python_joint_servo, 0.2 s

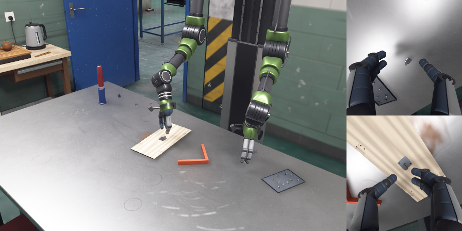R joints -12 1 71 39 -51 111, 465 -89 69, 0 -1 -100, -48 -88 1, 30, tips 0 -24 146, 12 23 146, -12 23 146. L joints 19 -2 72 12 -101 12, 367 283 49, 14 -2 -99, -83 -55 -11, 72, tips 0 42 149, 12 -47 150, -12 -47 150. Torso joints 828. Base. Camera 1453 824 836, -67 -59 -46, -67 75 2
right.servo_j([-0.202, 0.015, 1.242, 0.673, -0.884, 1.936])
right.gripper.move(0.030)
right.move_thumb(0.000, -0.024, 0.146)
right.move_index(0.012, 0.023, 0.146)
right.move_middle(-0.012, 0.023, 0.146)
left.servo_j([0.327, -0.039, 1.253, 0.218, -1.768, 0.203])
left.gripper.move(0.072)
left.move_thumb(0.000, 0.042, 0.149)
left.move_index(0.012, -0.047, 0.150)
left.move_middle(-0.012, -0.047, 0.150)
torso.move(0.828)
base.move(0.000, 0.000, 0.000)

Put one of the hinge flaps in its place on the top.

right.servo_j([-0.203, 0.015, 1.241, 0.672, -0.883, 1.937])
right.move_thumb(0.000, -0.025, 0.146)
right.move_index(0.012, 0.024, 0.146)
left.servo_j([0.442, -0.129, 1.335, 0.380, -1.670, 0.397])
left.gripper.move(0.058)
left.move_thumb(0.000, 0.032, 0.145)
left.move_index(0.012, -0.036, 0.147)
left.move_middle(-0.012, -0.036, 0.147)
